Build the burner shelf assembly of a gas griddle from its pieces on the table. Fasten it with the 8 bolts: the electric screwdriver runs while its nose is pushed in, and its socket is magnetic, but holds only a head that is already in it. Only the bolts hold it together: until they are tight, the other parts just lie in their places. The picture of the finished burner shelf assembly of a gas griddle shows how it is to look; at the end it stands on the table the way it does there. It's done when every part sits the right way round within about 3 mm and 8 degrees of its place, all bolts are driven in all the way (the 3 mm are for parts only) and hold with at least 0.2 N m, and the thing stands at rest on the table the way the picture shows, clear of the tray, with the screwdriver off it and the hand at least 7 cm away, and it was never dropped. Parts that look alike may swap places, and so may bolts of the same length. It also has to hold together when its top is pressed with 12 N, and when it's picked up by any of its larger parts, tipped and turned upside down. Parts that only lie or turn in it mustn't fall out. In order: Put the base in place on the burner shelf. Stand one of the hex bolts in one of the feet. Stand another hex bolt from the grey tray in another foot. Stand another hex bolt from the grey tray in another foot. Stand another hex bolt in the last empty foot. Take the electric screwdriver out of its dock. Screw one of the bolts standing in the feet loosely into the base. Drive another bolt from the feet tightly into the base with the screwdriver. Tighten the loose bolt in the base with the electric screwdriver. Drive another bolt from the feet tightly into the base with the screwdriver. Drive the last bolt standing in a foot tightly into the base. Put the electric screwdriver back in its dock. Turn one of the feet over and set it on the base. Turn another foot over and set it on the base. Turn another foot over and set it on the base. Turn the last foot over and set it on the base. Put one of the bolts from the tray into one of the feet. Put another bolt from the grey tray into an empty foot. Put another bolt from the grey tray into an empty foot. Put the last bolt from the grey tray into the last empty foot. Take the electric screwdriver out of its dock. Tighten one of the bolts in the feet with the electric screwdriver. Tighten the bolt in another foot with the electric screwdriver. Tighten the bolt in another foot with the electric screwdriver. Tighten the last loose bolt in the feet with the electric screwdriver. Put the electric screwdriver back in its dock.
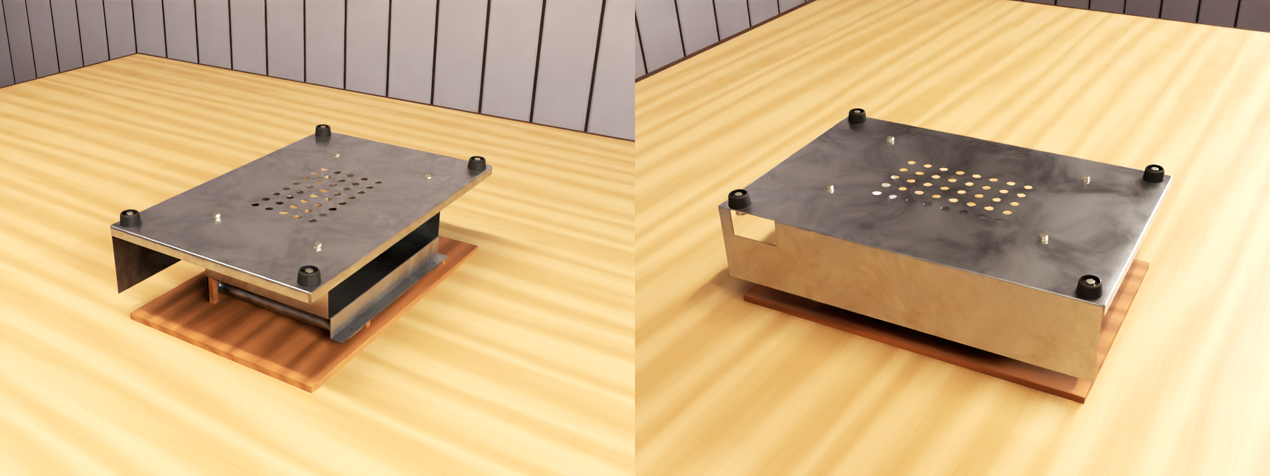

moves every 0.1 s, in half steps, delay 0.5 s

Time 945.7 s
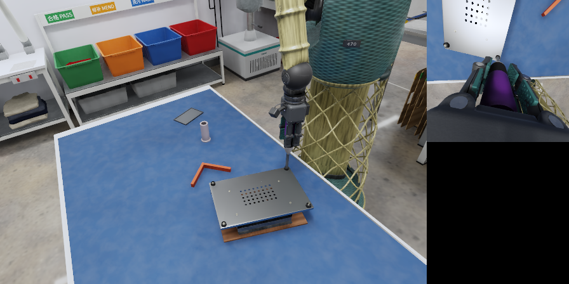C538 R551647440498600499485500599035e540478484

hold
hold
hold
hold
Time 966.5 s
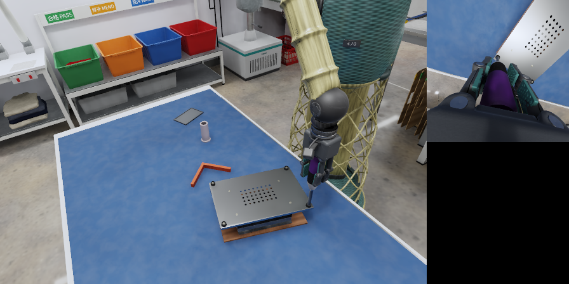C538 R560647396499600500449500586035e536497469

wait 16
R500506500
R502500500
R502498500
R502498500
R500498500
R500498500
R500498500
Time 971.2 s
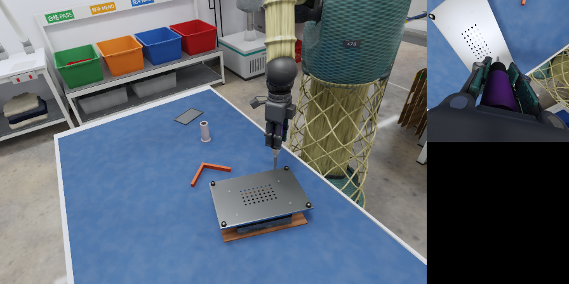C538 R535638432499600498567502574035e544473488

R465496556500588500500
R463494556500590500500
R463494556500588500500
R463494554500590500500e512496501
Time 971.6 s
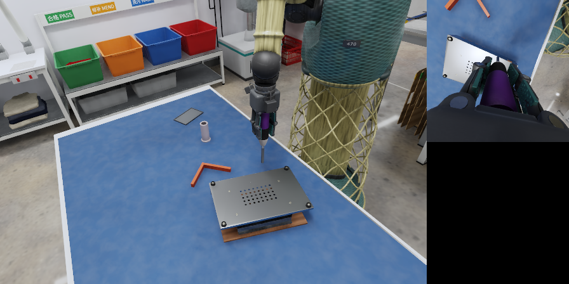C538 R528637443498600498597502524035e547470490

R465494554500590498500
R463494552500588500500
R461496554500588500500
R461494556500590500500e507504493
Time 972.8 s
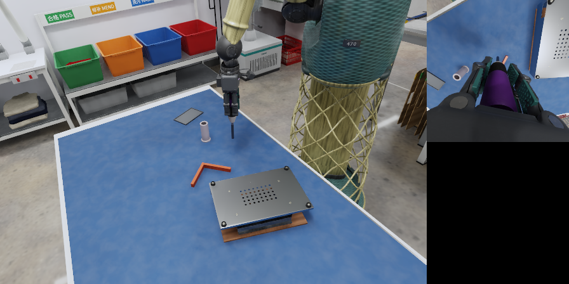C538 R503635479499600500474500403035e550467492

R459494558500588500500
R454494563500588500500
R447494574502584500500
R442498580502572500500
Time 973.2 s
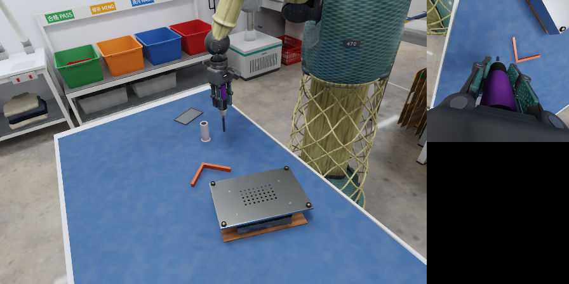C538 R494635491501600500418500442035e549470489

R442500580500554500500e438522506
R452510567500532500500
R468524545500514502500
R484534524502504502500
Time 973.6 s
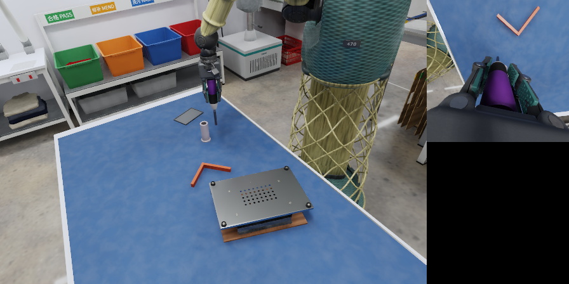C538 R483634506501600499401501515035e544477483

R497532508
R502520500
R502506498
hold
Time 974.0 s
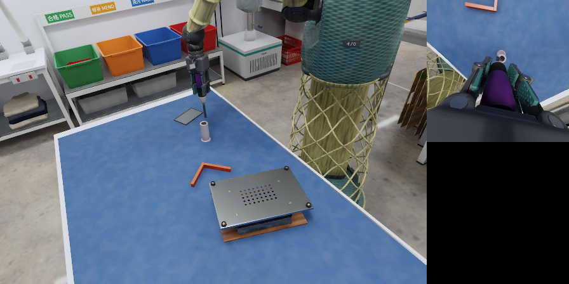C538 R472635520501600498412502547035e533480485

hold
R502496500
hold
hold
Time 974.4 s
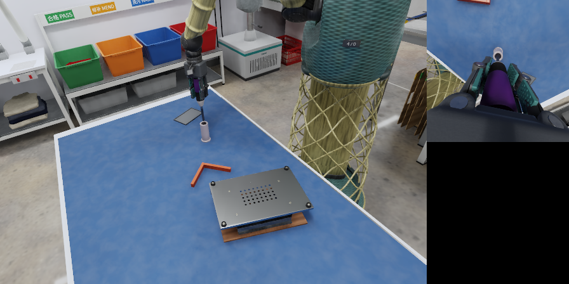C538 R470642523501600499413501549035e525484487

hold
hold
hold
hold
hold
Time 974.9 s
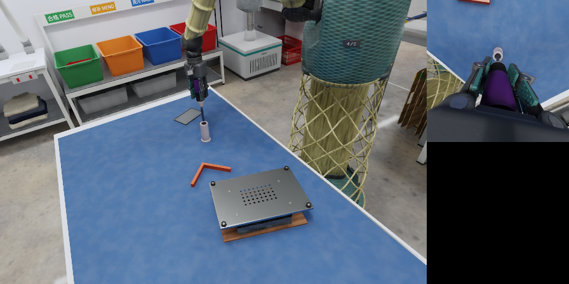C538 R470642523501600499413501549035e524484487

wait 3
R502500500
R504510500498500502500
R506522501
R504536502e467516509
R502544500
R502548498
R502546500
R502546502
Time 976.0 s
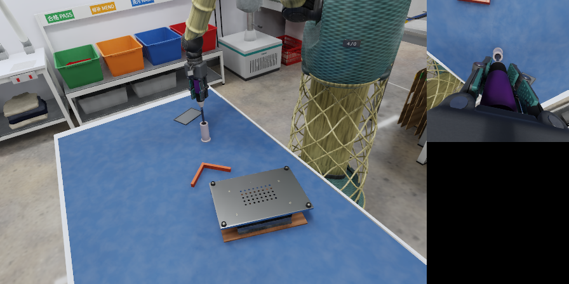C538 R470643523500600498413501549035e523484488

R500542502e457528516
R502532500
R504522500
R504514500
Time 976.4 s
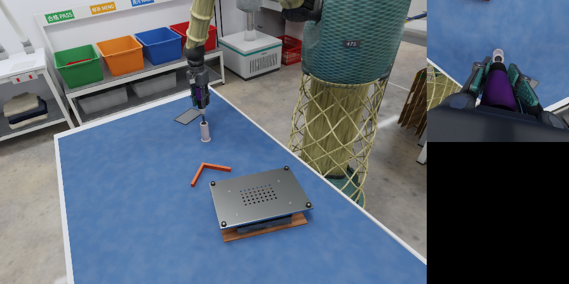C538 R471653523500600498413501549035e514488490

R502510500
R500506500
R500504500
R502504500
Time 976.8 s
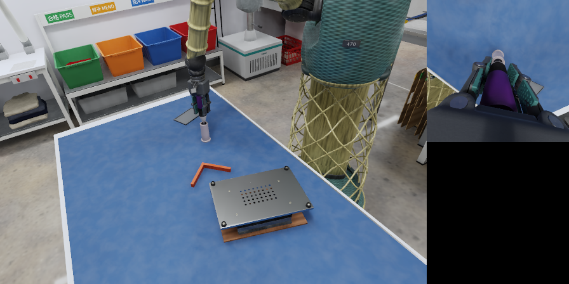C538 R471664523500600498413501549035e504495494

R502504500
R502504500
R502506500500500500525
hold
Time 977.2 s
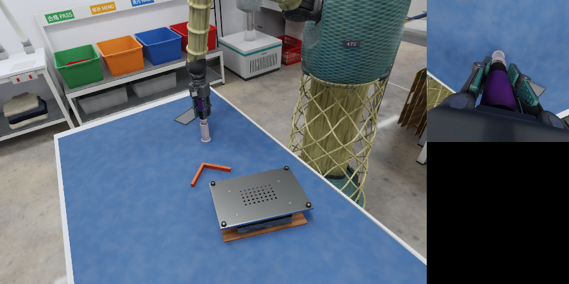C538 R471666523500600498413501549035e502496495

hold
hold
hold
hold
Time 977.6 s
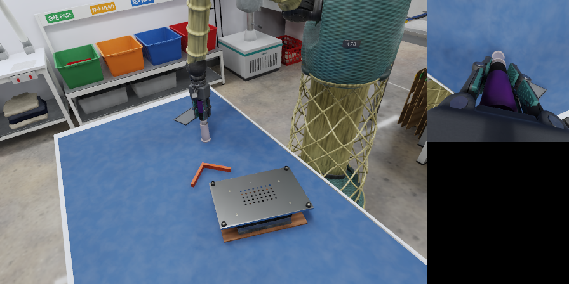C538 R471668523499600498413500549035e500497495

hold
hold
hold
hold
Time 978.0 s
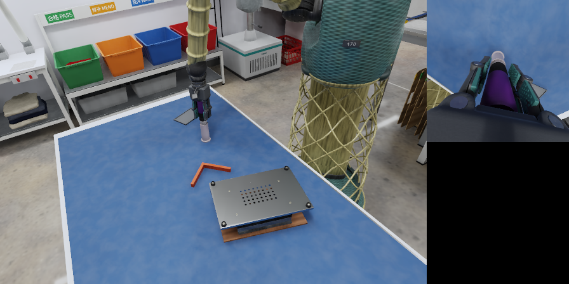C538 R471668523499600498413500549052e500498495

hold
hold
hold
R502496500
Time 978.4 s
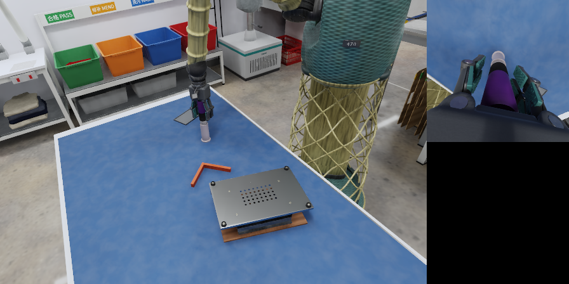C538 R471668523500600498413501549060e500498496

R502490500
R500480500
R500468500
R502454500
R502438500e558464478
R502424498
R502414498
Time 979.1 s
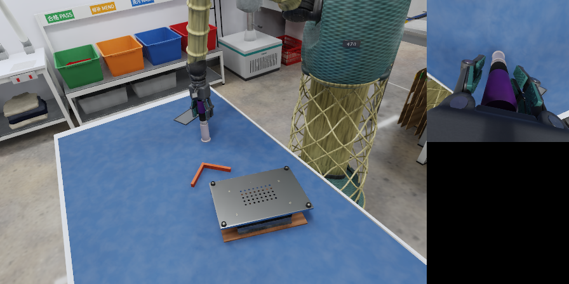C538 R471667523500600498413501549060e500497496

R502412500
R500420502e580468476
R500434502
R500448498
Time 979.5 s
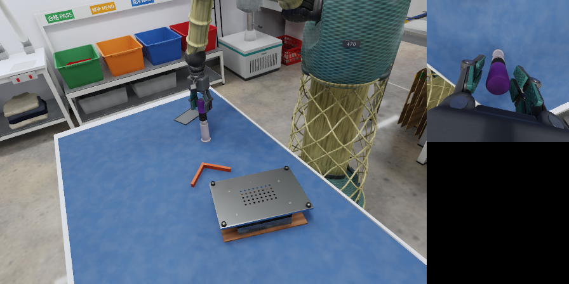C538 R471653523500600498413501549060e513488492

R500466498
R500484502
hold
hold
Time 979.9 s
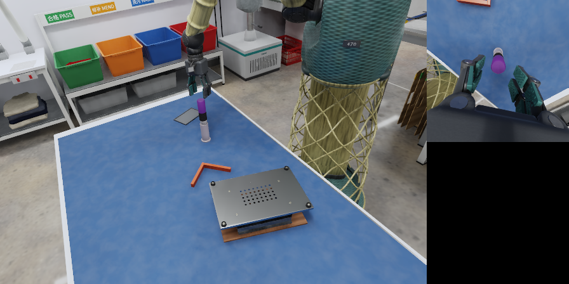C538 R471638523499600498413500549060e526481489

hold
hold
hold
hold
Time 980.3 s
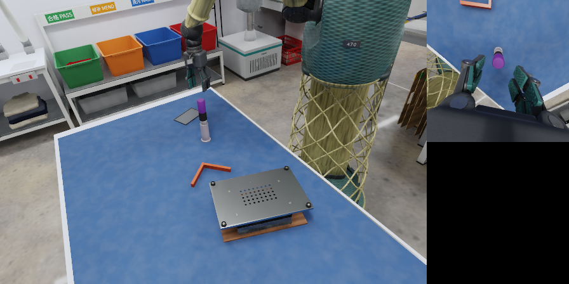C538 R471631523500600498413501549060e534478487

hold
hold
hold
hold
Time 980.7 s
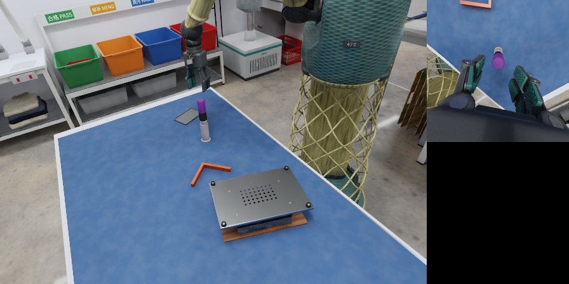C538 R471631523500600498413501549060e534478487

hold
hold
hold
hold
